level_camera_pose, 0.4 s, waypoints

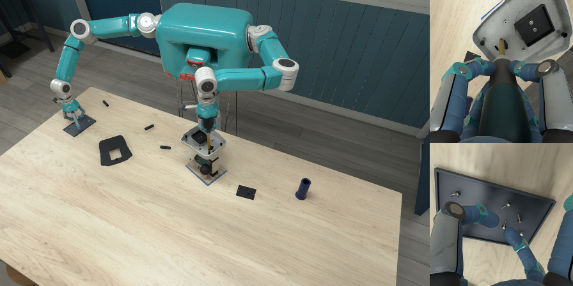R -762 1043 1140, 0 100 0, 90 0 45, 12, tips 0 -13 111, 96 0 109, 0 13 112, -94 0 110. L -36 767 790, 0 100 1, -80 0 61, 22, tips 0 20 122, 17 0 122, 0 -16 123, -18 0 123. Base. Camera 1079, -1 74 67, 100 1 0
R309761535500600500590500545012t500500500i500500500m500500500r500500500 L491692447500600501420500561022t500500500i500500500m500500500r500500500 B500500500

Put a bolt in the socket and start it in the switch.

Ri502500498r497500497 L491691448501600502420499561008t502477487i469501479m509532477r528501482
